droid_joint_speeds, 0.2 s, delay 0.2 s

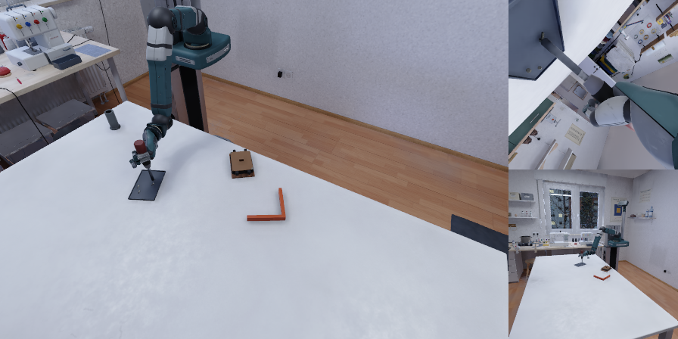R joints 72 68 89 -70 -87, 259 -709 139, -32 -95 0, 94 -32 8, 0, tips 35 65 102, 20 40 65, 5 40 64. Torso joints 641. Base. Camera 942 -1101 780, -31 63 -71, 89 46 2

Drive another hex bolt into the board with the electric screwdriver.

[-0.04, -0.10, 0.24, -0.11, 0.04, 1.00, 0.000, 0.000, 0.000, 0.000, 0.000, 0.000, 0.000, 0.000, 0.000, 0.000, 0.000, 0.000, 0.00]
